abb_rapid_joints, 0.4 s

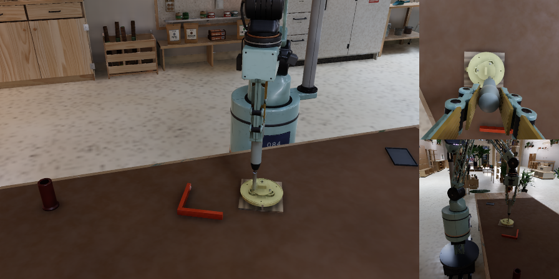R joints 29 15 122 0 44 -88, 520 -266 244, -1 1 -100, 86 -51 -1, 36. Torso joints 8. Base. Camera 1366 -654 736, -83 25 -49, 29 96 0
MoveAbsJ [28.6,14.5,122.2,0.2,43.9,-88.1], vmax, fine, tool0;
g_MoveTo 36.3;
Set_torso [8.0];
Set_base [0.0,0.0,0.0];

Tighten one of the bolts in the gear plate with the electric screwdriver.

MoveAbsJ [28.6,14.8,122.2,0.3,43.8,-88.2], vmax, fine, tool0;
g_MoveTo 24.1;
Set_base [0.0,0.1,0.0];
